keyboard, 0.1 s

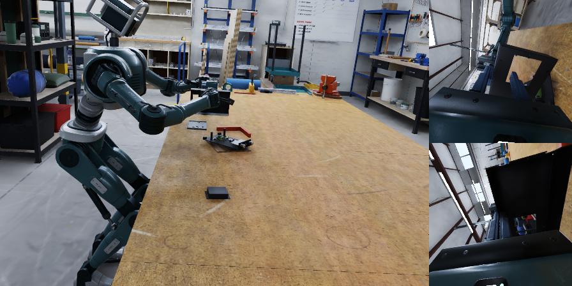R 3 289 1706, -2 0 100, 0 100 0, 1. L -30 303 1733, 1 2 -100, -1 100 2, 43. Base. Camera 511, 2 30 95, 100 -6 0

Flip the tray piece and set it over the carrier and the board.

R> x1 L> s2
